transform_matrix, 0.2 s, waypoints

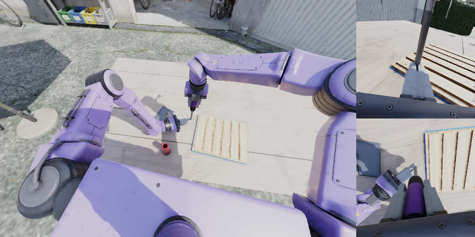R 483 21 997, 0 0 -100, 7 -100 0, 30. L 475 30 834, 49 -86 -12, -87 -49 0, 2. Base. Camera 116 15 1468, 49 11 -86, 22 -97 0
right matrix: 0.998 0.070 -0.001 0.483 0.070 -0.998 -0.002 0.021 -0.001 0.002 -1.000 0.997; gripper: 0.030
left matrix: 0.063 -0.869 0.491 0.475 -0.107 -0.495 -0.862 0.030 0.992 0.002 -0.125 0.834; gripper: 0.002
base: 0.000 0.000 0.000

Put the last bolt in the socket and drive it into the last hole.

right matrix: 0.998 0.070 -0.001 0.482 0.070 -0.998 -0.002 0.021 -0.001 0.002 -1.000 0.996; gripper: 0.021
left matrix: 0.058 -0.869 0.491 0.475 -0.100 -0.495 -0.863 0.030 0.993 0.001 -0.116 0.836; gripper: 0.000
